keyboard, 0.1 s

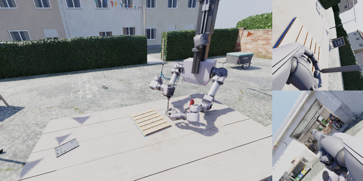R 313 401 903, 98 -1 -19, -19 -5 -98, 0, tips 65 95 80, 21 35 64, 5 32 60, -11 30 58, -28 42 71. L 247 612 919, -41 -8 91, 84 -43 34, 0, tips 16 -41 107, 21 -52 109, 5 -44 67, -12 -42 59, -28 -39 54. Base. Camera 734, -2 41 91, 100 5 0

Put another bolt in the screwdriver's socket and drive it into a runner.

L> w1
